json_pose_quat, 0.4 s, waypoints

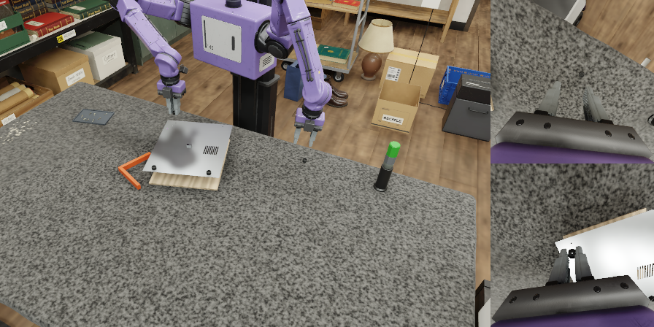R 417 -6 129, 0 0 -100, -36 93 0, 15. L 253 475 106, -1 -12 -99, -47 88 -10, 44. Base. Camera 1252 940 919, -62 -45 -65, -60 80 1
{"right": {"position": [0.417, -0.006, 0.129], "rotation": [0.002, -0.181, 0.983, 0.000], "gripper": 0.015}, "left": {"position": [0.253, 0.475, 0.106], "rotation": [0.018, 0.242, -0.969, 0.056], "gripper": 0.044}, "base": [0.000, 0.000, 0.000]}

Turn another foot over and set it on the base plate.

{"right": {"position": [0.417, -0.006, 0.118], "rotation": [0.002, -0.181, 0.984, 0.001], "gripper": 0.010}, "left": {"position": [0.247, 0.489, 0.071], "rotation": [-0.001, 0.287, -0.958, -0.002]}}
